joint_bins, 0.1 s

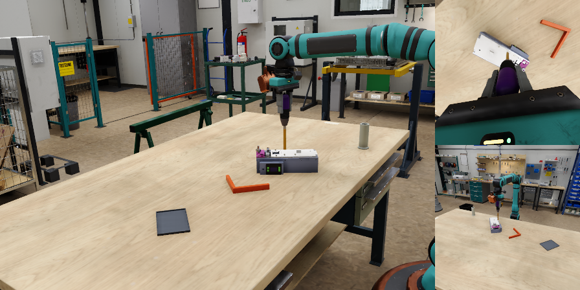R joints 14 2 92 -1 87 12, 660 -152 1010, -2 1 -100, 43 90 0, 34. Base. Camera 190 1312 1361, 44 -85 -30, -89 -45 -5

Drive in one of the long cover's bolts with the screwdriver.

128 128 130 128 126 128 3 128 128 128
